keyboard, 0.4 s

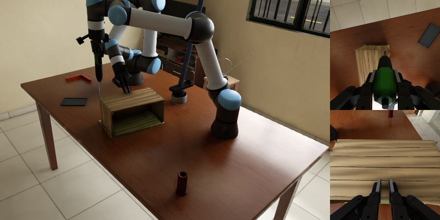R -181 695 1448, 36 70 -61, -86 0 -51, 14. L -309 497 1368, -1 100 0, -51 0 86, 33. Camera 1638, 2 49 87, 100 -4 0

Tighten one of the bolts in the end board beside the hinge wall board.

L> d1 f6 s2 x10
